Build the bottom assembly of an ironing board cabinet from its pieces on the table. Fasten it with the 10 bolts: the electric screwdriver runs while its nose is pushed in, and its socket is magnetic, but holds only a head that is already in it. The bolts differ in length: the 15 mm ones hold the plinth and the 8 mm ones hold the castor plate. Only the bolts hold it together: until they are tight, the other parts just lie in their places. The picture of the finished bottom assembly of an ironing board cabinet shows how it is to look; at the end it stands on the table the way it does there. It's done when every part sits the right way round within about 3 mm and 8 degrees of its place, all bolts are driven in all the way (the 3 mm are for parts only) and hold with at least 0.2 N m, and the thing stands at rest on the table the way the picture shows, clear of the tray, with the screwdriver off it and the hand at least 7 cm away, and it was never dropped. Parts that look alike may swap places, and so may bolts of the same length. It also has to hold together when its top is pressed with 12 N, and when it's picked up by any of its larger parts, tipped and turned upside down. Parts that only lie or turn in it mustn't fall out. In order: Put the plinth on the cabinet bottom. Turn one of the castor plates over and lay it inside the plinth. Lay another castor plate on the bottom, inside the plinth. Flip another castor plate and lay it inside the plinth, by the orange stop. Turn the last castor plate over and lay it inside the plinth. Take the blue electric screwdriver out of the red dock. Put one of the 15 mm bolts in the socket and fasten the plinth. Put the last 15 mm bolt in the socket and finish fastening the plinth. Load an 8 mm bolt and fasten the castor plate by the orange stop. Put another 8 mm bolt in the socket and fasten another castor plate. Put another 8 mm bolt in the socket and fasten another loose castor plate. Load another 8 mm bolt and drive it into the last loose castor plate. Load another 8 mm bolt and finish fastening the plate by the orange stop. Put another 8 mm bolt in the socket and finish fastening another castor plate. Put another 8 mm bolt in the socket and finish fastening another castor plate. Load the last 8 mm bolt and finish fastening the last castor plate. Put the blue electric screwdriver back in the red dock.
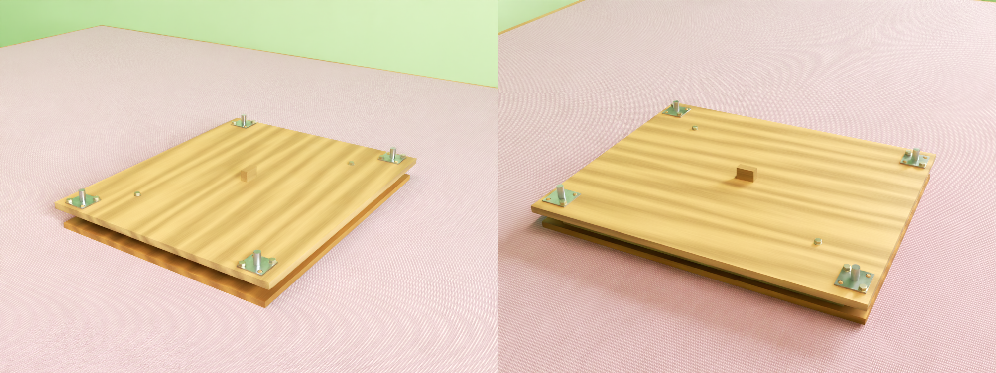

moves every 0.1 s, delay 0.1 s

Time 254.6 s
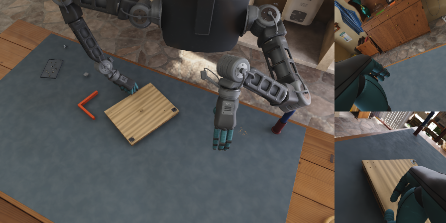C557 R446781464500600500598500479007t517531606i518564608m507543574r490540566e393653496 L539689354500600500510500599096t515512623i521394624m504394625r487393622e614694393

hold
hold
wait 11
R498500501500499500500
R492502505500496500500
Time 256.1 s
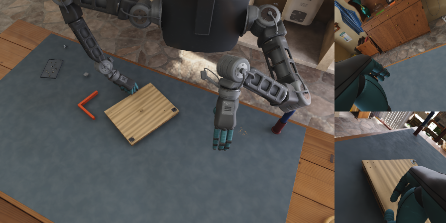C557 R446781464500600500598500479007t517531606i518564608m507543574r490540566e393653496 L539689354500600500510500599096t515512623i521394624m504394625r487393622e614694393

R483504510501491501500
R472507515501485502500
R465508518500481502500
R460509521500479502500
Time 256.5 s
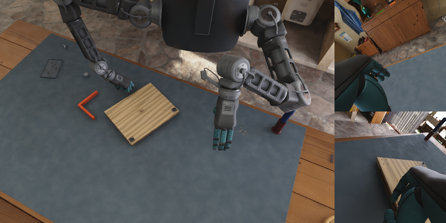C557 R437783469498600500600502494007t517531606i518564608m507543574r490540566e393653496 L539689354500600500510500599096t515512623i521394624m504394625r487393622e614694393

R458508524500477503500
R457507525500476503500
R457506526499476502500
R458506526500476502500
